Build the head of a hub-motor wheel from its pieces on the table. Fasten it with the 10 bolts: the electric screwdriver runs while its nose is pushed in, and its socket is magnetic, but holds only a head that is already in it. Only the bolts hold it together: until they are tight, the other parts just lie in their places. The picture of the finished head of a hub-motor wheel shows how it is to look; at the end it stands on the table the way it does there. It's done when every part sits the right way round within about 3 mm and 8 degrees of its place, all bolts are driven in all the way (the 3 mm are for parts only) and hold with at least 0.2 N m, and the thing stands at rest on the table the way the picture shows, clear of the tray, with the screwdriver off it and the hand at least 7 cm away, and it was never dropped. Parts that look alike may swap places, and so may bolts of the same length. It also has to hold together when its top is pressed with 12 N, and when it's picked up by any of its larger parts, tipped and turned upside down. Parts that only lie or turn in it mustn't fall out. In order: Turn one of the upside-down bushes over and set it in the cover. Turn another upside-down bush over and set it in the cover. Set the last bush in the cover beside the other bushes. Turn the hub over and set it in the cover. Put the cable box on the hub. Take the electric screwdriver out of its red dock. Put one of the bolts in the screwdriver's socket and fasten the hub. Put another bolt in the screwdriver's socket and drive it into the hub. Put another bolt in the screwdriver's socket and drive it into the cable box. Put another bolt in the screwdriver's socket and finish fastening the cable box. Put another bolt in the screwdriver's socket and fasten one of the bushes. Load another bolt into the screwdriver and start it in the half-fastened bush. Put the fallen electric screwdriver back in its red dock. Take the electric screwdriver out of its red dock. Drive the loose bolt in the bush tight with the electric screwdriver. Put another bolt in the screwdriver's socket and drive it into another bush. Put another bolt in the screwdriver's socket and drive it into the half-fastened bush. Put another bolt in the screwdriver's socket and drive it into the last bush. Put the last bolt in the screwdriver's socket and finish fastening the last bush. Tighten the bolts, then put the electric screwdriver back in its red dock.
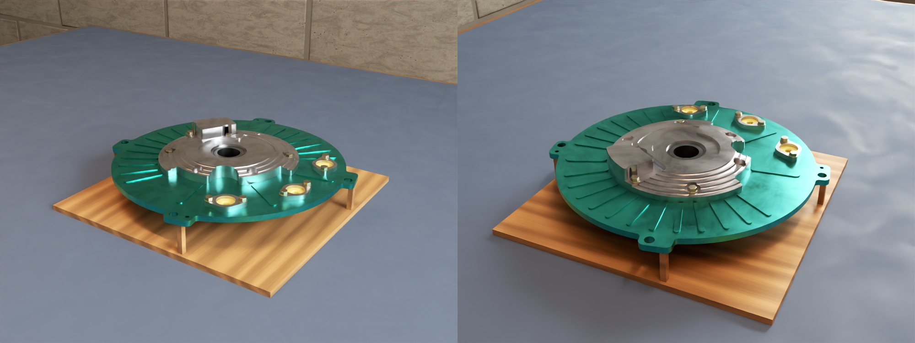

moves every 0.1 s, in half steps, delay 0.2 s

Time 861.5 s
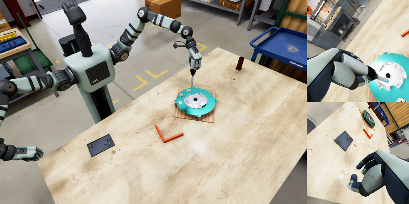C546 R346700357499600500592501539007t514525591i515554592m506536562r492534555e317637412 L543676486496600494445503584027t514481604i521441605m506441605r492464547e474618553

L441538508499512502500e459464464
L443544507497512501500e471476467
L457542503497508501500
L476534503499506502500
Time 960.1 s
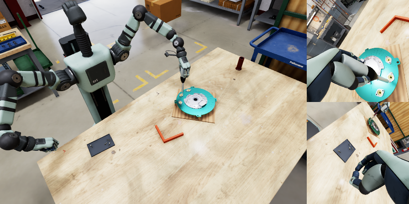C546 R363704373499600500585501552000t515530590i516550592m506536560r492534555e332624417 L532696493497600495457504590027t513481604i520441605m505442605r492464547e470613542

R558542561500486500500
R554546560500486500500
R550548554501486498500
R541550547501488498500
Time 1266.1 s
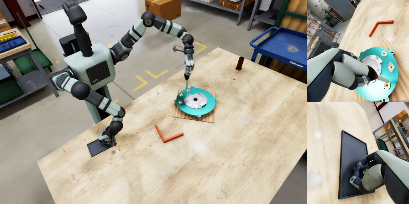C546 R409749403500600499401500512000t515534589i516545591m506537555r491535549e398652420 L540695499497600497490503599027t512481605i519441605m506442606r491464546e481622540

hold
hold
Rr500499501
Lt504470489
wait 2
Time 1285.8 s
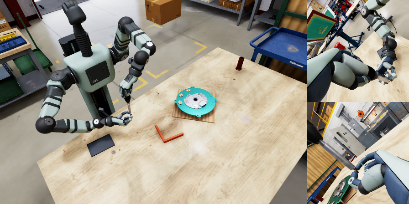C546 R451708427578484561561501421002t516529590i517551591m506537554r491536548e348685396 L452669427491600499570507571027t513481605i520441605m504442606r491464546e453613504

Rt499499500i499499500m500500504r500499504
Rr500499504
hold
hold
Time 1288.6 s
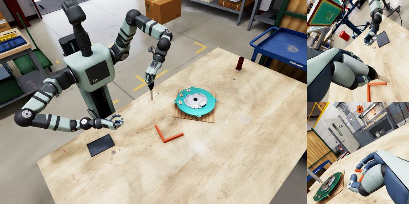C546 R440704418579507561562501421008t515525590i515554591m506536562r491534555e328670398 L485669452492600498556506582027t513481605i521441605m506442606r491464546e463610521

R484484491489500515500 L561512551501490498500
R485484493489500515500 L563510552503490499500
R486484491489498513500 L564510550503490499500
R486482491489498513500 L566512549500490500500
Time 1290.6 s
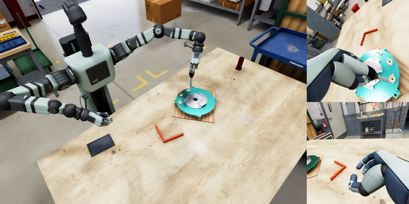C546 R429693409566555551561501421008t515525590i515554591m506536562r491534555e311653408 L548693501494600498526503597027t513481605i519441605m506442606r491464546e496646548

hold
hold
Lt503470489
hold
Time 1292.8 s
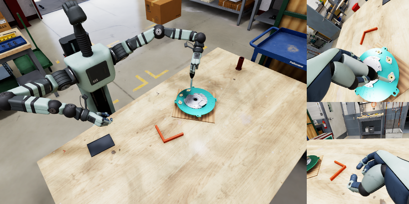C546 R429693409566555552561501421008t515525590i515554591m506536562r491534555e311653408 L549694502495600498525503597027t513481605i520441605m505442606r491464546e496647548

hold
hold
hold
hold
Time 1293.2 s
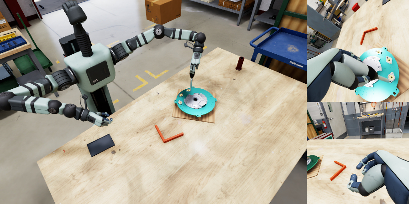C546 R429693409566555552561501421008t515525590i515554591m506536562r491534555e311653408 L549694502495600498525503597027t513481605i520441605m505442606r491464546e496647548

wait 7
L496498501
L496500501
L496502501
hold
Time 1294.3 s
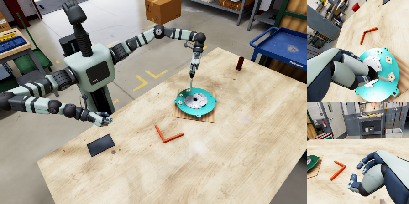C546 R429693409566555552561501421008t515525590i515554591m506536562r491534555e311653408 L549695502495600498525503597027t513481605i520441605m505442606r491464546e496647548

L495498503
hold
hold
hold
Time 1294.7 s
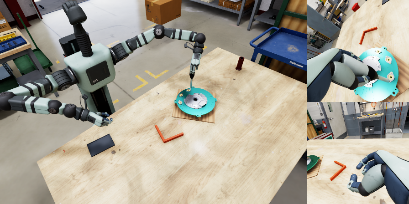C546 R429693409566555552561501421008t515525590i515554591m506536562r491534555e311653408 L549695502495600498525503597027t513481605i520441605m505442606r491464546e496647548

Lt503470489
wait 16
Li497514496
hold
hold
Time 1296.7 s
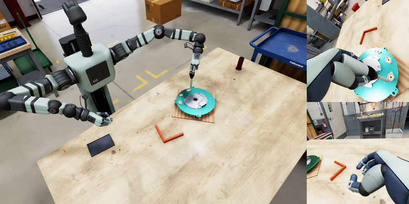C546 R429693409566555552561501421008t515525590i515554591m506536562r491534555e311653408 L549695502495600498525503597027t513481605i520441605m505442606r491464546e496647548

hold
hold
hold
hold
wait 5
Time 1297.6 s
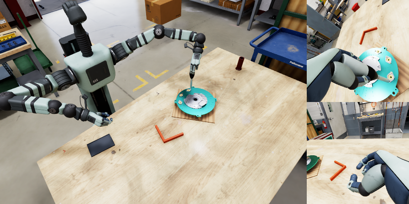C546 R429693409566555552561501421008t515525590i515554591m506536562r491534555e311653408 L549695502495600498525503597027t513481605i519441605m505442606r491464546e496647548

Lt502470489
hold
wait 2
L494496500i499514496
hold
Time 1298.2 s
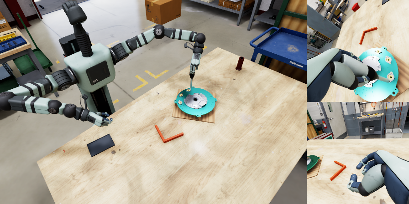C546 R429693409566555552561501421008t515525590i515554591m506536562r491534555e311653408 L549695502495600498525503597027t512481605i519441605m505442606r491464546e496647548

L496498501
L496500501
hold
L496498501
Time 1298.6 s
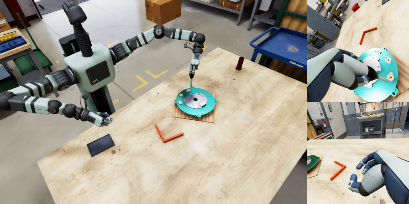C546 R429693409566555552561501421008t515525590i515554591m506536562r491534555e311653408 L549695502495600498525503597027t512481604i520441605m505442606r491464546e496646548

hold
Lt504470489
hold
hold
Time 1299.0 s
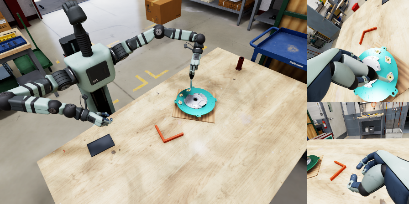C546 R429693409566555552561501421008t515525590i515554591m506536562r491534555e311653408 L548696502495600498525503597027t512481604i520441605m505442606r491464546e496646548

hold
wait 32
L496498501t503476492i498511497m500512495
L496502501t503480494i498509498m500510496
L496506501t502483495i498508498m500509497
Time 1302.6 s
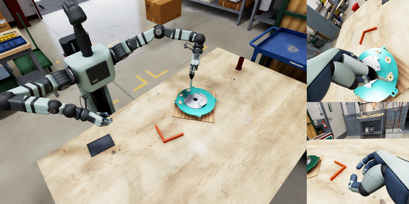C546 R429693409566555552561501421008t515525590i515554591m506536562r491534555e311653408 L548696502495600498525503597027t513481605i520441605m505442606r491464546e496646548

L496508501t501485497i498507499m500507498
L496508501t501486497i499506499
L496508501t501487497m500506498
L496510501t500488497i499505499
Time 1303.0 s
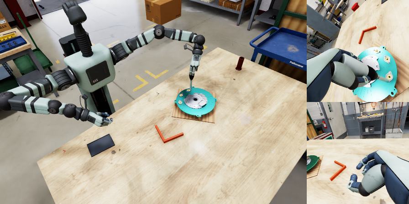C546 R429693409566555552561501421008t515525590i515554591m506536562r491534555e311653408 L548698502495600498525503597028t514482605i519440605m505442606r491464546e496647548

Lt500489498i499505499m500505498
hold
Lt500489498i500504499
hold
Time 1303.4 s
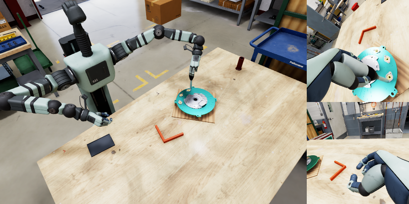C546 R428693409566555552561501421008t515525590i515554591m506536562r491534555e311653408 L548699502495600498525503597028t514482605i519440605m505442605r491464546e496647547

hold
hold
L497502503t499491498m500504499
L497496503i499503499r500500501
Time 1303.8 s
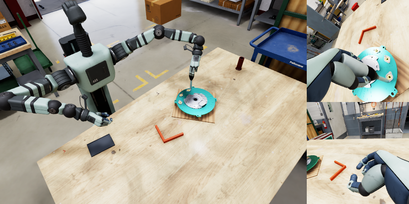C546 R428693409566555552561501421008t515525590i515554591m506536562r491534555e312653408 L548699502495600498525503597028t513482605i520440605m505442605r491464546e496647547

L497492501t499492499i499503500
L497492501r500501502
L497494501499500497500t501493499i500502500m500504499
L495496503496500492500
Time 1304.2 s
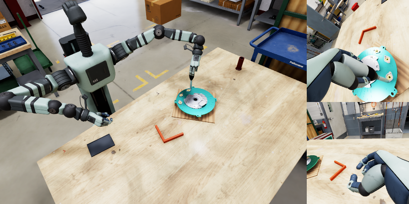C546 R429693409566555552561501421008t515525590i515554591m506536562r491534555e311653408 L548698502495600498525503597029t512482605i519440605m505441606r491464548e496647547

L493494502497500491500r500500501
Lt500493499
hold
hold
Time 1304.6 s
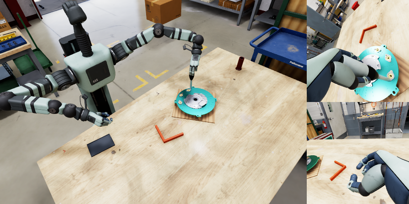C546 R428693409566555552561501421008t515525590i515554591m506536562r491534555e311653408 L548698502499600497525503597029t513482605i520440605m505441606r491465549e495644547

hold
L496498501
L496502501
L496506501m500504499r500501501
L496510501
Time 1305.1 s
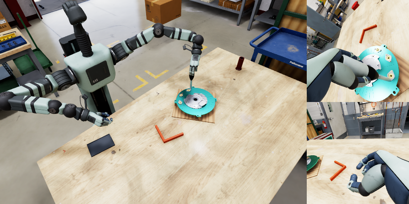C546 R429693409566555552561501421008t515525590i515554591m506536562r491534555e311653408 L548698502499600497525504597029t513482605i520439605m505441606r491465549e495644547

L497510501
hold
hold
hold
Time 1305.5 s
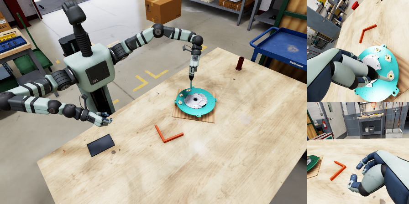C546 R428693409566555552561501421008t515525590i515554591m506536562r491534555e311653408 L548699502500600496525504597029t513482605i520440605m505441606r491465550e495644546

hold
L499508504t500495499m500503499
Lt500498500i500501500m500501500
Lt500501500i500499500m500499500
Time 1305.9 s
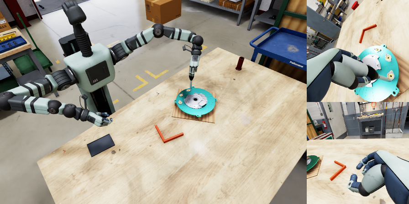C546 R428693409566555552561501421008t515525590i515554591m506536562r491534555e312653408 L548699502500600496525504597029t513482605i520440605m505441606r491465550e495644546

hold
Lt500501500i500499500m500499500
Lt500501500i500499500m500499500
L497504503t500503500i500496500m500496500
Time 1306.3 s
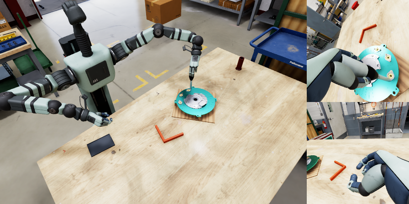C546 R428693409566555552561501421008t515525590i515554591m506536562r491534555e311653408 L548699502500600496525504597031t513483605i520439605m505440606r491465550e495644546

Lt500504500i500496500
Lt500503500
Lt500501500i500499500
hold
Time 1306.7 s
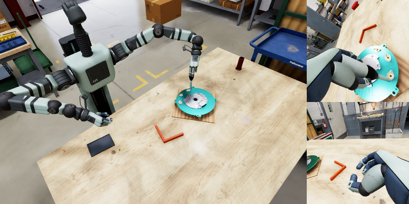C546 R428693409566555552561501421008t515525590i515554591m506536562r491534555e311653408 L548699502500600496525504597038t513487605i520435605m505436606r491465550e495644546

L497506503503498503500
L497508503505498504500t500497499i500502500m500503499r500501505
L497506503503500503500t500494499i500505500m500506499
Lt500494500i500505500
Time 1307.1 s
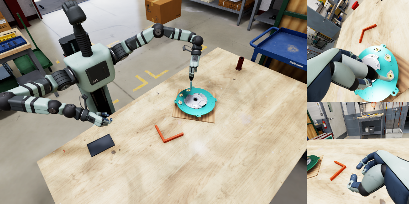C546 R428693409566555552561501421008t515525590i515554591m506536562r491534555e311653408 L548700502499600497525503597039t513487605i520434605m505436606r491466550e495644546

Li500505500m500502500r500500502
Lt500501500m500499500
L497508503t501489498i499505499m500506498r500500499
Lt502477493i499511497m500512495r500500498
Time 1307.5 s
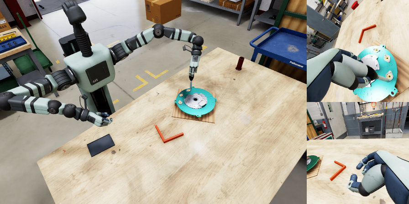C546 R428693409566555552561501421008t515525590i515554591m506536562r491534555e311653408 L548700502498600498525503597031t513483605i520439606m505439606r492467555e495644546

L499508504t503469488i498515495m499517493r500500497
L499508504m499515494
Lt503469488i498516495m500516494r500500498
L497508503r500500498
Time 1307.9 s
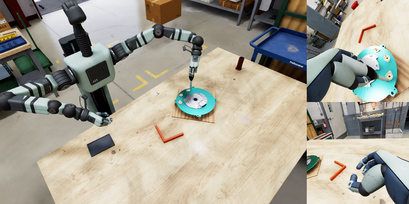C546 R428693409566555552561501421008t515525590i515554591m506536562r491534555e311653408 L548700502498600498525503597027t513481604i520441605m505441605r491466553e496645546

Lr500500498
L497508503i498516496r500500498
L497508503r500500498
Lr500499498
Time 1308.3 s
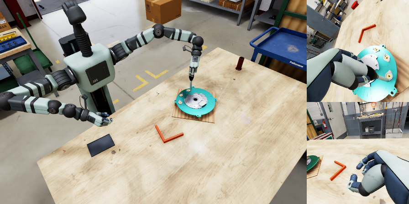C546 R428693409566555552561501421008t515525590i515554591m506536562r491534555e311653408 L548700502498600498525503597027t513480604i520441605m505441605r492466551e496645546

L497510503r500499498
hold
Lr500499499
Lr500499499
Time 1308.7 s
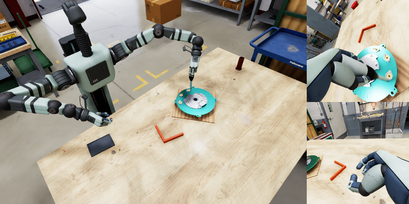C546 R428693409566555552561501421008t515525590i515554591m506536562r491534555e311653408 L548700502498600498525503597027t513480604i520441605m506441605r491466549e496645546

hold
Lr500499499
L499510504
hold
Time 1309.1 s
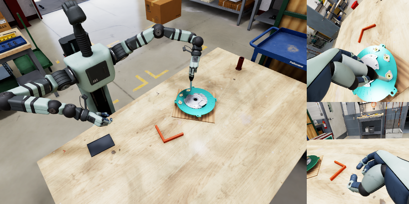C546 R428693409566555552561501421008t515525590i515554591m506536562r491534555e311653408 L548701502498600498525503597027t513480604i520441605m506441605r491464548e496645546

hold
Lt500469488m499515495
Lt496469488
Lt489470488i499517495m500511496
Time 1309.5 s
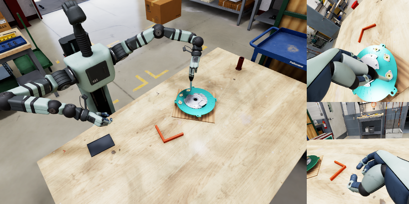C546 R428693409566555552561501421008t515525590i515554591m506536562r491534555e311653408 L548701502498600498524503597027t519481604i520440605m505442605r491464547e496645546

L494510504t487470488m501510496
Li498516495
R500500500 Lm501514494
hold
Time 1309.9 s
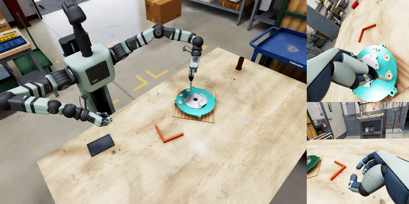C546 R428693409566555552561501421008t515525590i515554591m506536562r491534555e311653408 L548701502498600498524503597026t516481604i521441605m504442605r491464547e496645546

hold
hold
Lt501469488
hold
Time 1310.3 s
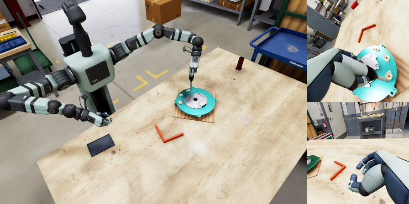C546 R428693409566555552561501421008t515525590i515554591m506536562r491534555e312653408 L548701502498600498525502597027t512481604i520441605m506441605r491464547e496645546

hold
hold
Lt502469488
hold
